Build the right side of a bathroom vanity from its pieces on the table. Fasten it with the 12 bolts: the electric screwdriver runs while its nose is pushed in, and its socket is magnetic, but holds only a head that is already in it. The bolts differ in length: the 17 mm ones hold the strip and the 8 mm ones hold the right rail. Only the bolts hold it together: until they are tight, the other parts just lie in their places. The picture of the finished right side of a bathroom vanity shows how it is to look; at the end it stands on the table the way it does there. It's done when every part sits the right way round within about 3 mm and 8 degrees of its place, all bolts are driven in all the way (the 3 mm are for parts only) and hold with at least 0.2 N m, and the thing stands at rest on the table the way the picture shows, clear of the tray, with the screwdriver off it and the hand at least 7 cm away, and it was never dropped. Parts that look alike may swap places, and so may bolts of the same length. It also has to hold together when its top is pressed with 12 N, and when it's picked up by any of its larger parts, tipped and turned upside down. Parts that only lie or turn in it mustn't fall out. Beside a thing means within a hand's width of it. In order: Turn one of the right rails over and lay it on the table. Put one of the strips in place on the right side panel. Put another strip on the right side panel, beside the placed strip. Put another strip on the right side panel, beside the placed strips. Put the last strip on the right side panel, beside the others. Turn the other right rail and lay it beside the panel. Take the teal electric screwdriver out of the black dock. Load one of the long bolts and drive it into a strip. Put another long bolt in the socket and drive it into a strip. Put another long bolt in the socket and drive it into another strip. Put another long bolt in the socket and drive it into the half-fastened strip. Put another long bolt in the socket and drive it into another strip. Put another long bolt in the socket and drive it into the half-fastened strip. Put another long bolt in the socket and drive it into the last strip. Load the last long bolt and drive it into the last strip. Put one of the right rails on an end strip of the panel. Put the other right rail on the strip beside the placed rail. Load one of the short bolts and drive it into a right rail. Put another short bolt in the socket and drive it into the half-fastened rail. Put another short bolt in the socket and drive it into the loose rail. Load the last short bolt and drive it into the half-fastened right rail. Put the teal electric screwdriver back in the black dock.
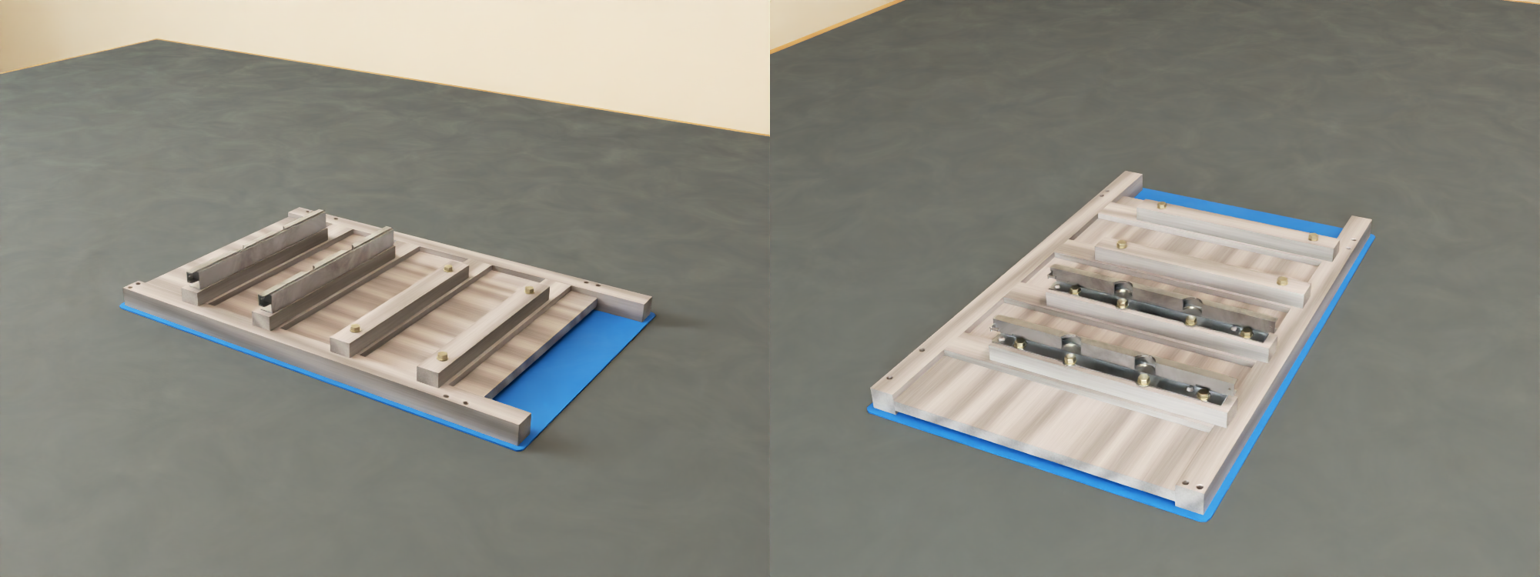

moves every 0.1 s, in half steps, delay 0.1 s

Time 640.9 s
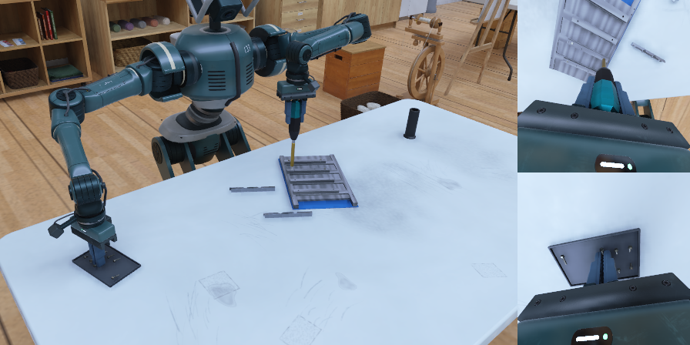C530 R404704480500600500418500557002e374628545 L529656595501600499405500470033e581596650

hold
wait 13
L499500498
L499504498
L499506498
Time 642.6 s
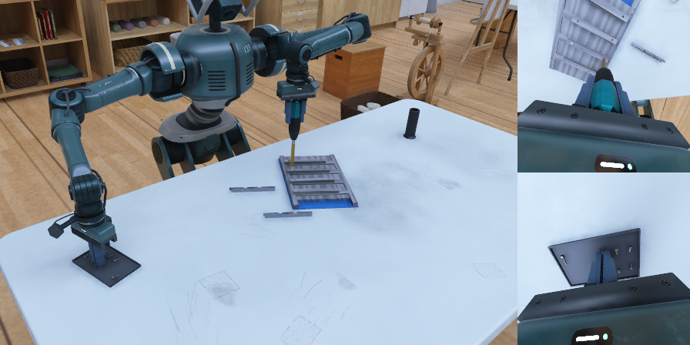C530 R404704480500600500418500557002e374628545 L529656595501600499405500470033e581596650

L500506500
L500504500
L502502499
L500502500
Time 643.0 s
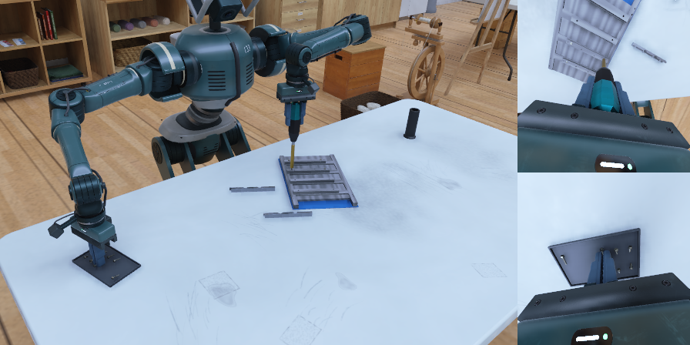C530 R404704480500600500418500557002e374628545 L529657595501600499405500470033e581597649

L499500503
hold
L502500496
L500500493
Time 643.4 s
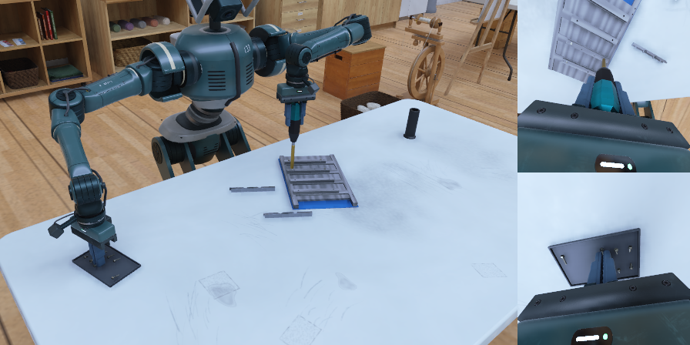C530 R404704480500600500418500557002e374628545 L529658596501600499405500470033e581597650

hold
L497500499
L504500502
hold
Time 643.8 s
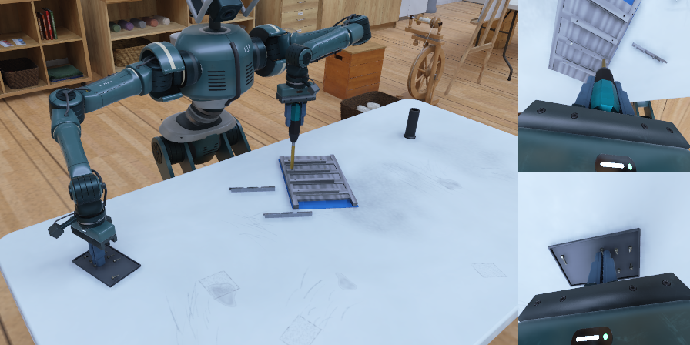C530 R404704480500600500418500557002e374628545 L529658595501600500405501470033e581597649

L500500500
hold
hold
hold
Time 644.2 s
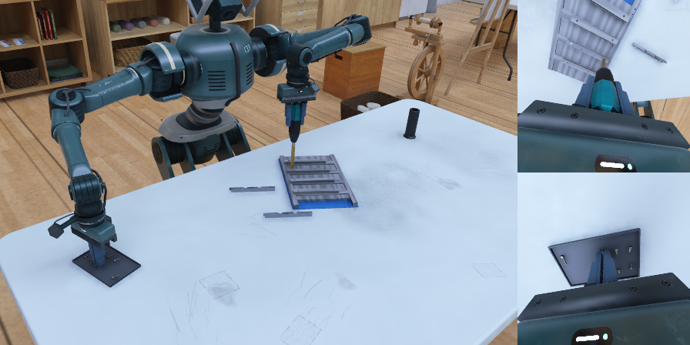C530 R404704480500600500418500557002e374628545 L529658595500600499405500470033e581597649

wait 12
R500502500
R500492500 L500502500
R500480500 L500506500
R504458502499498498500 L500508500
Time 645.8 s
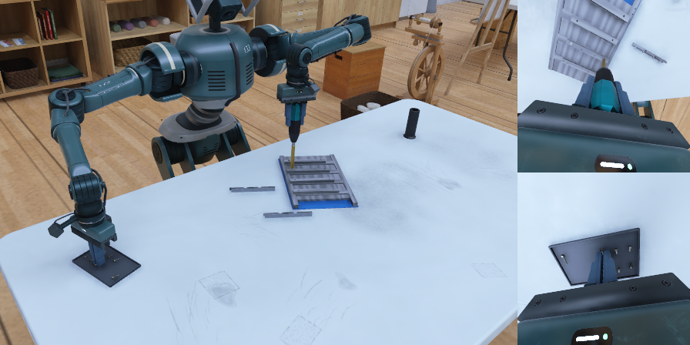C530 R404703480500600500418500557002e374628545 L529658595501600499405500470033e581597649

R511448507501494497500 L500510500
R523456519505484492500 L500510500
R534472529506474487500
R541484534507470484500
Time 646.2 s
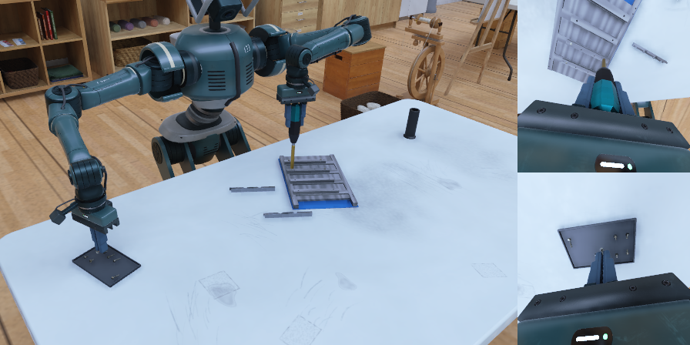C530 R409694483505600502412504547002e371626547 L529659595501600499405500470033e581598649

R545488536506468482500
R548490537505466481500 L500508500
R549490538505466481500
R549490538505466481500
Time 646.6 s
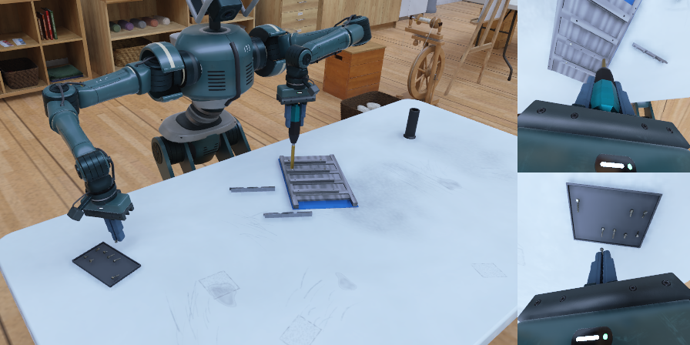C530 R417691490516598507405513527002e370625549 L529659595501600499405500470033e581598649

R551490537502468480500
R549490538501468478500
R547492539501468478500
R548492537501468478500
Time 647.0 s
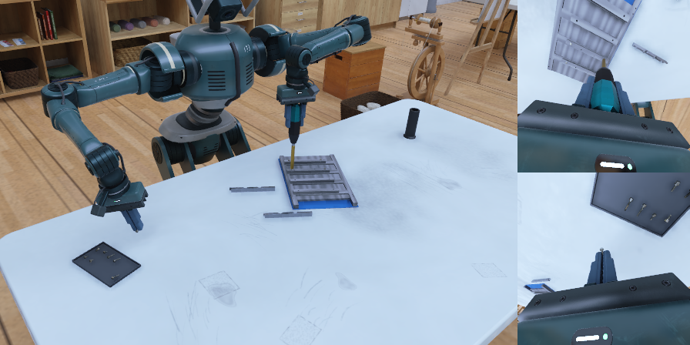C530 R427689498527595514404527504002e368625550 L529659595501600499405501470033e581598649

R548492537498468478500 L500508500
R549490538497468476500
R547490539495470477500
R547490539495472477500 L500508500
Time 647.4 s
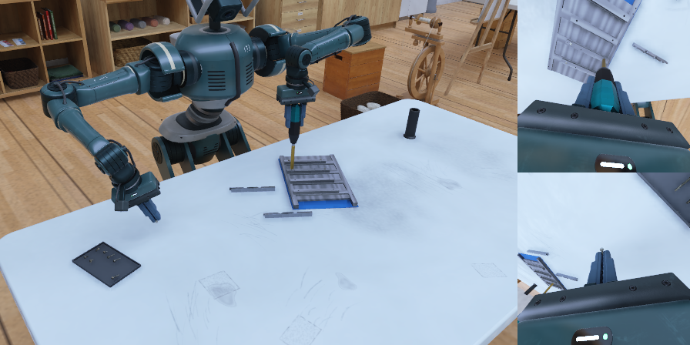C530 R438687507539590520411542481002e368625551 L529659595501600499405501470033e581598649

R546492538494472475500
R546492538494470475500 L500508500
R546492538493470476500
R546492538492472475500 L500508500
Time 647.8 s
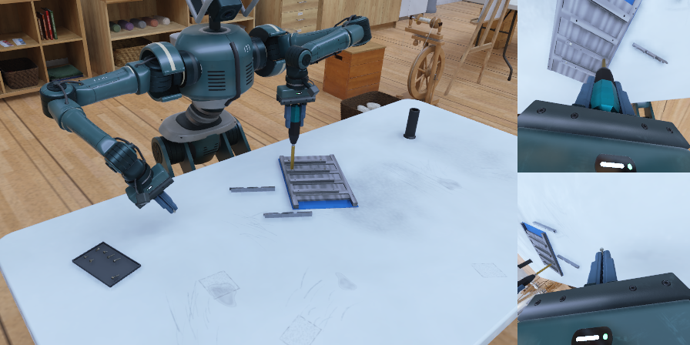C530 R447685515549583526426555461002e367625551 L529659595501600499405501470033e581598649

R546492538491474473500
R546494538491474473500
R546494538491474473500
R545494536489476474500
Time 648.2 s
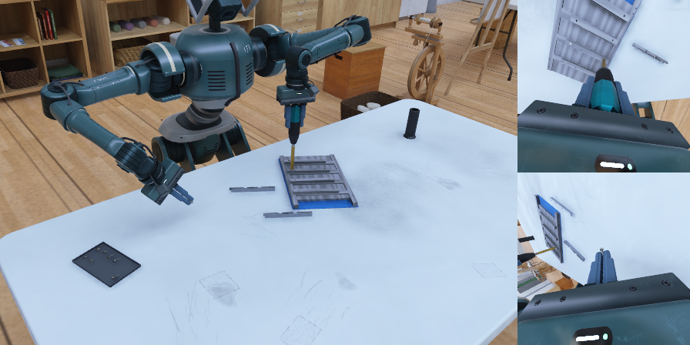C530 R457684523559575531448564444002e368625551 L529659595501600499405501470033e581598649

R545494536488476472500
R548496537487478471500
R548498537487478471500 L500508500
R546498538485478472500
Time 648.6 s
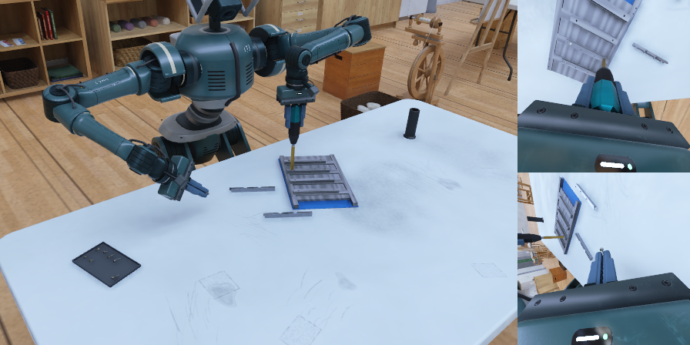C530 R467683531567565536472567431002e369627550 L529659595501600499405501470033e581598649

R544496539485480472500 L499508498
R544496539485480472500e512504488
R543498537484482470500
R545498536482482471500
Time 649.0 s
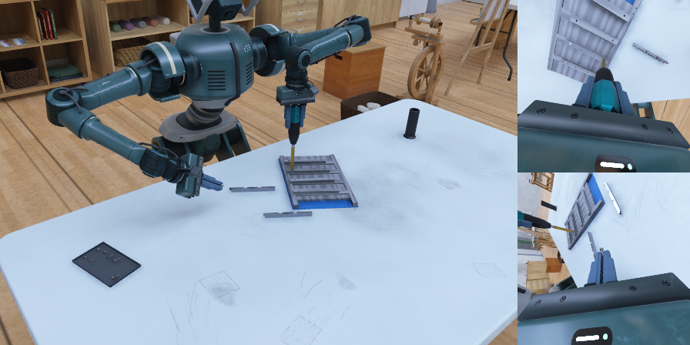C530 R478682540575552540501560420002e372629547 L529660595501600499405501470033e581598648

R543500537482484471500
R543500537481484469500
R543500537483486468500e521516485
R543500537481486469500
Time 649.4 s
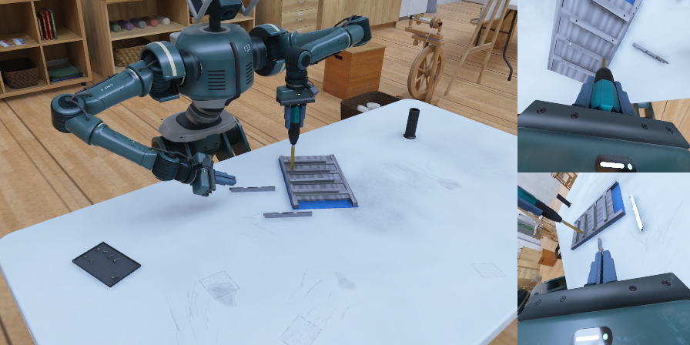C530 R486682547580542543520548415002e375632545 L529660595501600499405501470033e581598648

R542498535481488469500
R543498537481488469500
R545498536480490467500
R543500537479492468500 L500508500
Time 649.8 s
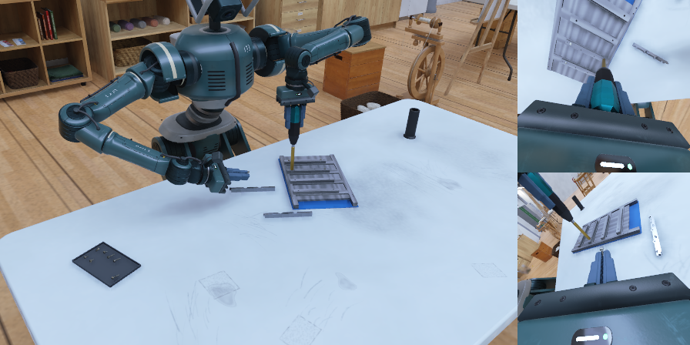C530 R496682555584529546537530412002e380637542 L529660595501600499405501470033e581598648

R541500536479492468500
R539498533481494472500
R533500527484496474500e524536497
R526500519489496481500 Le499500503
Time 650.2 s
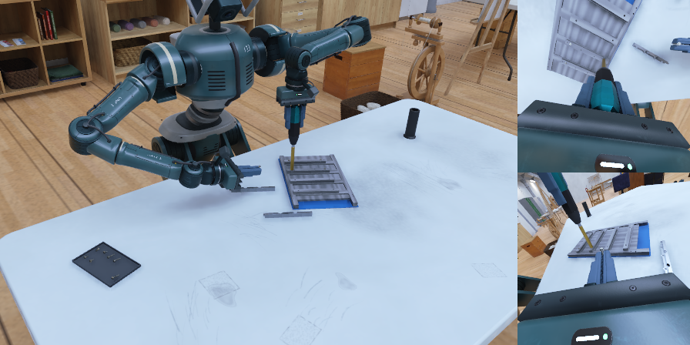C530 R504682563587517546546508411002e385646541 L529660595501600499405501470033e581598648

R517500513492498486500 L500508500
R511500507
R505504504498500497500 L500508500
R503502501
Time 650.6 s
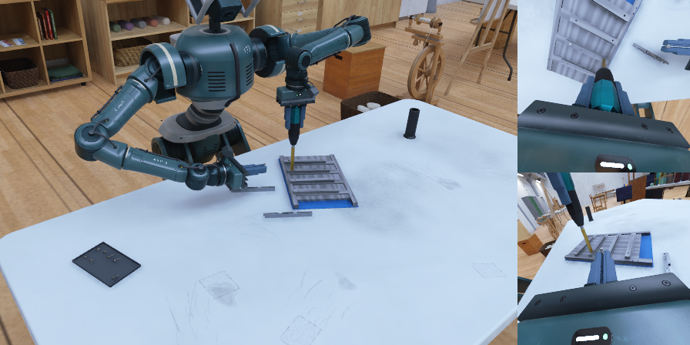C530 R508682565588512547547499412002e389651541 L529660595501600499405501470033e581598649

hold
hold
hold
hold
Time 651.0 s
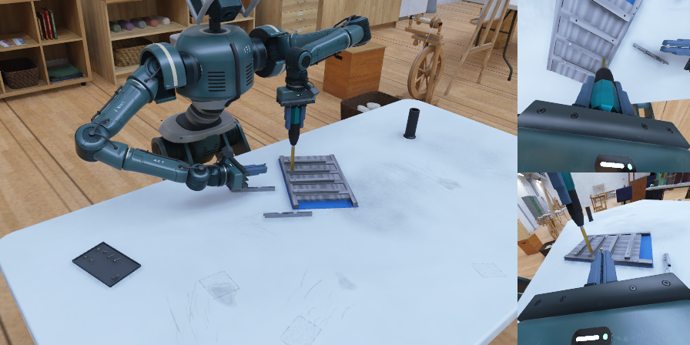C530 R508682565587512547547499412002e389651541 L529660595501600499405501470033e581598649

hold
L500502500500496500500
L500498500501492502500
L500496500
L500498500
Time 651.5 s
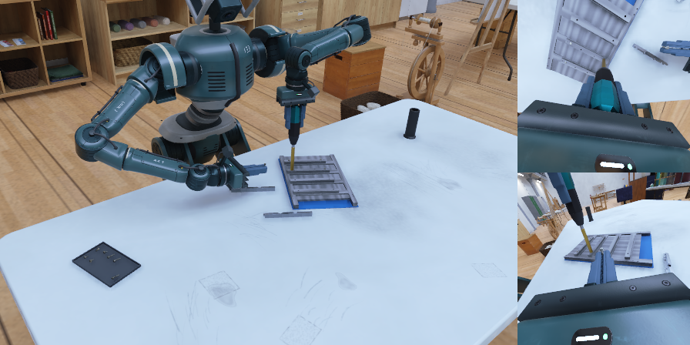C530 R508682565587512547548499412002e389651541 L529660595501600499406501467033e581598649

hold
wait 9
L498500501500498500500
hold
hold
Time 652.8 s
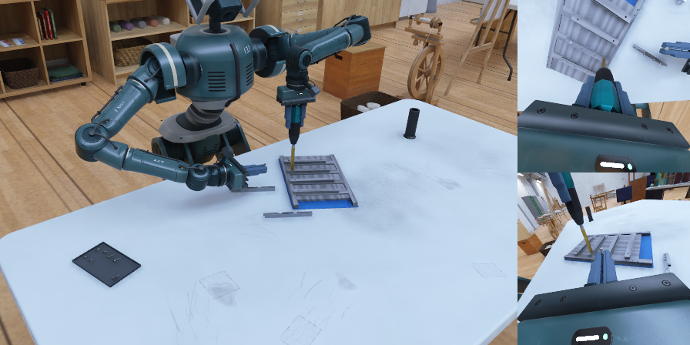C530 R508682565587512547547499412002e389651541 L529659595501600499406501466033e581598649

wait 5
L500498500
L500496500
L500494500
L500492500
L500488500
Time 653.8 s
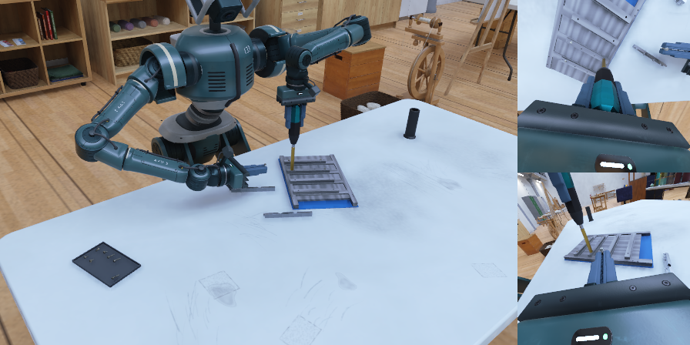C530 R508682565587512547548499412002e389651541 L529659595501600499406500466033e581597649

L500486500
hold
hold
hold
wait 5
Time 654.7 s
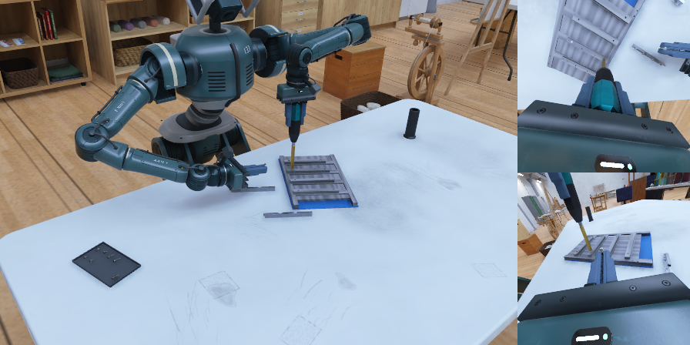C530 R508682565587512547547499412002e389651541 L529658595501600500406500466033e581597649

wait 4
L500490500
L500480500
L498468497
L495462491500502500500
L482456474e478474478
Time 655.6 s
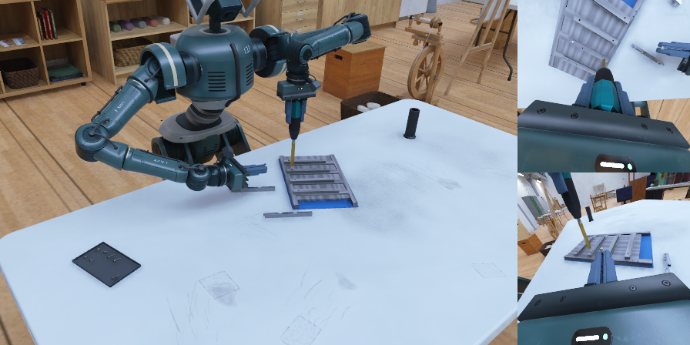C530 R508682565587512547548499412002e389651541 L529653594501600500406500466033e580595649

L465450453500504500500
L452448436500506500500
L445448428500508500500
L445452424497508499500
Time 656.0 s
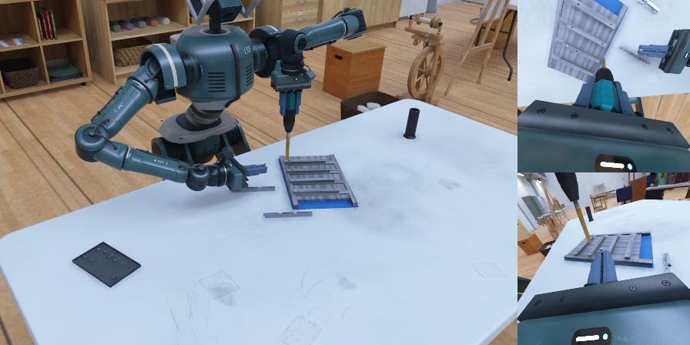C530 R508682565587512547547499412002e389651541 L523644586500600500405500468033e573590641

L447456424497506499500e436478436
L452464433498506501500
L459472443
L471486459500504500500
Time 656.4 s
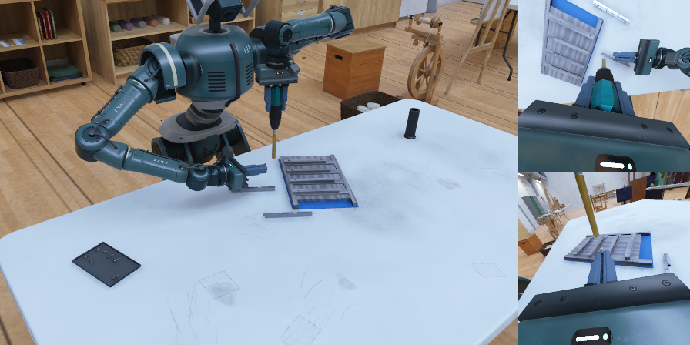C530 R508682565587512547547499412002e389651541 L511635570501600500404500473033e560587627

L483498475
L492508491
L498512497
L500510500
